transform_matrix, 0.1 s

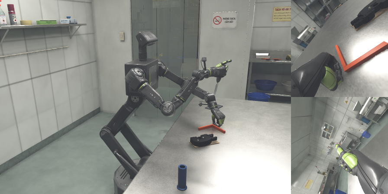R 600 29 458, 20 96 20, 98 -18 -11, 0, tips 66 94 80, 22 41 73, 5 40 72, -11 38 71, -28 43 72. L 582 30 -4, 2 -2 -100, -74 67 -3, 0, tips 18 -40 105, 19 -55 107, 6 -44 67, -10 -41 60, -21 -41 54. Base. Camera 695 -1679 749, -35 89 -30, 93 36 -2
right matrix: 0.067 0.978 0.196 0.600 -0.220 -0.177 0.959 0.029 0.973 -0.107 0.203 0.458; gripper: 0.000; thumb: 0.066 0.094 0.080; index: 0.022 0.041 0.073; middle: 0.005 0.040 0.072; ring: -0.011 0.038 0.071; little: -0.028 0.043 0.072
left matrix: -0.674 -0.739 0.023 0.582 -0.739 0.673 -0.024 0.030 0.002 -0.033 -0.999 -0.004; gripper: 0.000; thumb: 0.018 -0.040 0.105; index: 0.019 -0.055 0.107; middle: 0.006 -0.044 0.067; ring: -0.010 -0.041 0.060; little: -0.021 -0.041 0.054
base: 0.000 0.000 0.000

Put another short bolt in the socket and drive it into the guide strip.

right matrix: 0.068 0.978 0.197 0.600 -0.215 -0.178 0.960 0.029 0.974 -0.108 0.198 0.458; thumb: 0.064 0.095 0.080; index: 0.022 0.042 0.069; middle: 0.005 0.042 0.067; ring: -0.011 0.039 0.067; little: -0.028 0.042 0.071
left matrix: -0.674 -0.738 0.024 0.582 -0.738 0.674 -0.025 0.030 0.002 -0.035 -0.999 0.009; thumb: 0.018 -0.042 0.104; index: 0.019 -0.052 0.106
